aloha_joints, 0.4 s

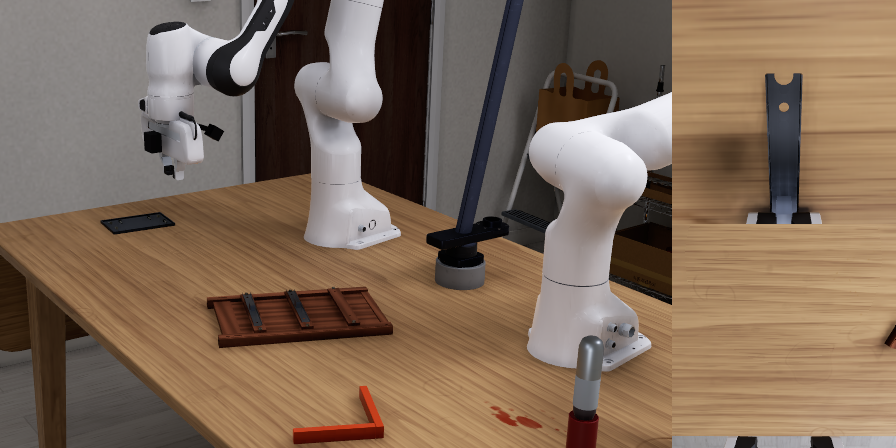R joints -3 -14 7 152 3 42 2, 470 -330 221, 0 0 -100, 0 100 0, 28. L joints 16 -72 -111 141 -94 63 -27, 137 776 19, 0 -1 -100, 2 100 -1, 7. Camera 1359 1529 774, -54 -78 -31, -83 56 2
[0.285, -1.255, -1.932, 2.459, -1.639, 1.102, -0.465, 0.09, -0.052, -0.237, 0.128, 2.649, 0.048, 0.731, 0.034, 0.35]

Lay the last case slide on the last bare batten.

[0.276, -1.266, -1.922, 2.461, -1.640, 1.117, -0.469, 0.00, -0.055, -0.231, 0.117, 2.653, 0.044, 0.722, -0.003, 0.35]
